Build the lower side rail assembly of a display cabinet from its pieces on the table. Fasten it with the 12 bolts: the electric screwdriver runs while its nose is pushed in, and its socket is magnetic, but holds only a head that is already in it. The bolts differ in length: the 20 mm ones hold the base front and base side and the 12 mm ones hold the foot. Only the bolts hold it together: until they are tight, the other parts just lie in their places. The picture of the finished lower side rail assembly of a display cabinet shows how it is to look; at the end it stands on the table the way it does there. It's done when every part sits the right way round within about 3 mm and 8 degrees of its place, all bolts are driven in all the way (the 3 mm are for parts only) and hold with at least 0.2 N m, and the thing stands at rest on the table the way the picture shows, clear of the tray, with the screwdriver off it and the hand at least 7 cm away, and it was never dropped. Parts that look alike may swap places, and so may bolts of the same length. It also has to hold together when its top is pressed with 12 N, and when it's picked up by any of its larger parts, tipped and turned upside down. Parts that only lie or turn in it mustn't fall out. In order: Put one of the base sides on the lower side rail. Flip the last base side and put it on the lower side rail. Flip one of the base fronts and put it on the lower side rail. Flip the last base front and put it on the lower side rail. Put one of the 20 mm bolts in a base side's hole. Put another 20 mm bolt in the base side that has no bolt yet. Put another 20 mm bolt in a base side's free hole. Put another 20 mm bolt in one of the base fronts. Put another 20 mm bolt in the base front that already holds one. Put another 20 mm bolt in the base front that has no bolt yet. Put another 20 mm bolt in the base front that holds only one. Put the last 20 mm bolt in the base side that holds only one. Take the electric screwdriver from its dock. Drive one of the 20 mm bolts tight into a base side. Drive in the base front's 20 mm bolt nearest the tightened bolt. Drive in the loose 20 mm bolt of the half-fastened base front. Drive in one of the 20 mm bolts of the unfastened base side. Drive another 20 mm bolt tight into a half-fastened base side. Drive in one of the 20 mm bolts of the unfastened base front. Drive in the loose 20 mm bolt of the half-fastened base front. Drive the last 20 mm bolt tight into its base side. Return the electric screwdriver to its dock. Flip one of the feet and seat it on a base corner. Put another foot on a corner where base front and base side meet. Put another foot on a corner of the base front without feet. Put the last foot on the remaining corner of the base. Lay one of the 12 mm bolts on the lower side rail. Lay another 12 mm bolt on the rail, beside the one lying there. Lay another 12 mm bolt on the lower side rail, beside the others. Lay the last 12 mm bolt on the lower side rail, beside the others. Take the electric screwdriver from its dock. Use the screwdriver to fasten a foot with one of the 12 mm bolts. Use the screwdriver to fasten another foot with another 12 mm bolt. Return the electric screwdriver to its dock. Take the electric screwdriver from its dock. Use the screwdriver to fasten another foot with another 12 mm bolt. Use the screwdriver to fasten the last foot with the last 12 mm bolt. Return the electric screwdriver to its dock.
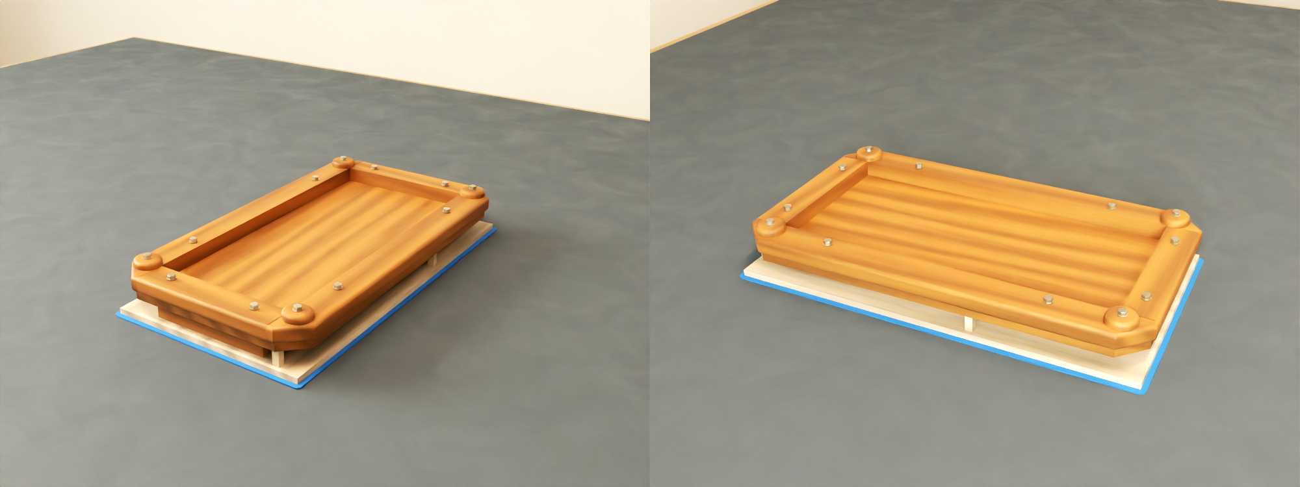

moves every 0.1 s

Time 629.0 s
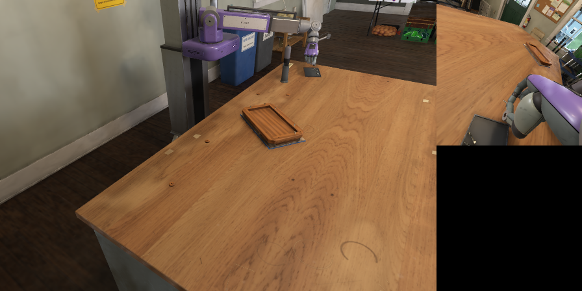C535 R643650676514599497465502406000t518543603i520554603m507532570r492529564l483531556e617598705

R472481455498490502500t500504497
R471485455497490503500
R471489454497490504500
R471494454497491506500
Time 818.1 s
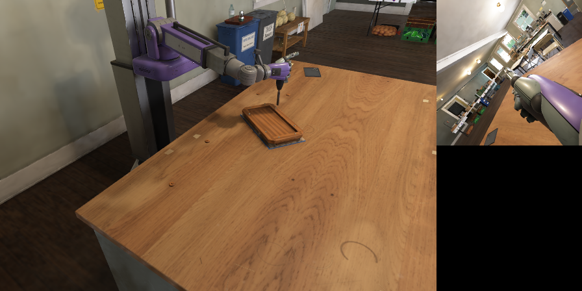C535 R576606573541503591591501459000t566595579i522532568m505531571r490530573l472542577e513604555

R496505509
hold
hold
R499499500
hold
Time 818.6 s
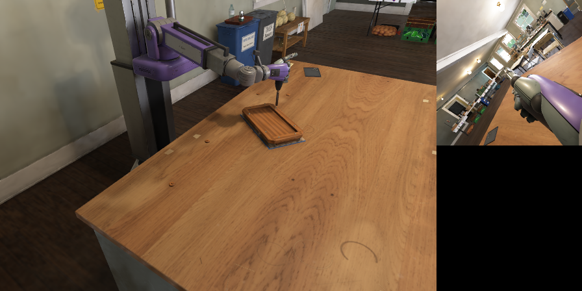C535 R576607574541503591591501459000t566595579i522532568m505531571r490530573l472542577e512605557

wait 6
R498499499
R497502496
R496504495
R497505497
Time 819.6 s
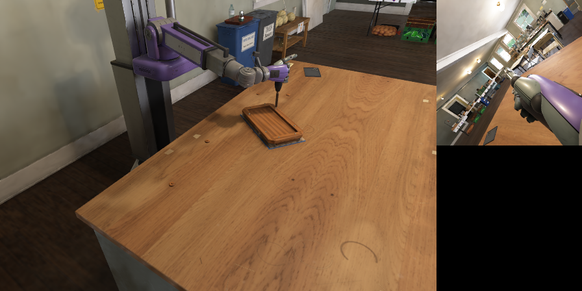C535 R575609573541503591591501459000t566595579i522532568m505531571r490530573l472542577e512606556

R498504499
R499505500
hold
hold
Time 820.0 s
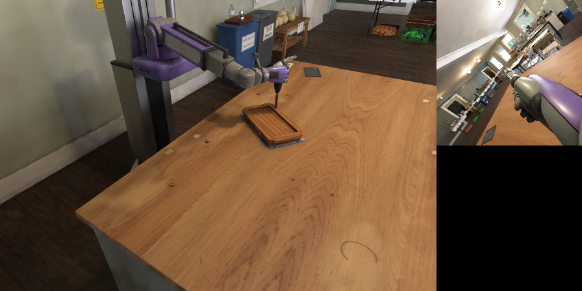C535 R575610573541504591591501459000t566595579i522532568m505531571r490530573l472542577e512607556

R500502500
hold
hold
hold
